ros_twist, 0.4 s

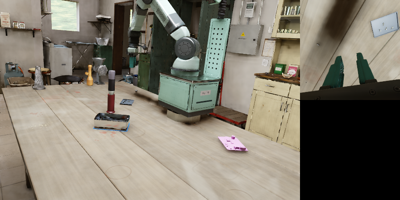R 53 -494 222, 0 1 -100, 74 67 1, 30. Camera 884 850 420, -58 -77 -27, -81 58 8

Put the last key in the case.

twist: {linear: {x: -0.138, y: -0.147, z: -0.098}, angular: {x: 0.00, y: 0.01, z: -0.43}}
gripper: {position: 0.037}
